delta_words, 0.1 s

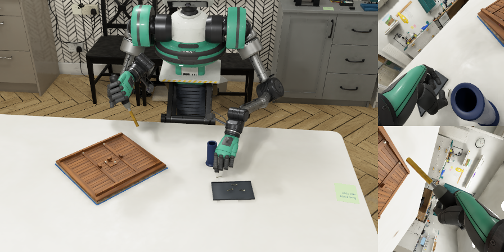R -309 752 1364, -89 37 -28, 30 -2 -95, 0, tips 36 65 102, 20 37 70, 5 35 70, -9 29 68, -21 28 68. L 113 992 1262, -7 99 -15, 41 16 90, 6, tips 17 -32 106, 18 -62 108, 7 -43 74, -10 -40 66, -21 -39 60. Base. Camera 1027, 0 53 85, 100 0 0

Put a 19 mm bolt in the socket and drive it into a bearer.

R left 42 up 1 near 9 tipaway 3 ccw 4 tipleft 8t497506497i501508483m500509482r499512479l498512478 L right 0 open 1t500500500i500501500m500500500r500500500l500500500
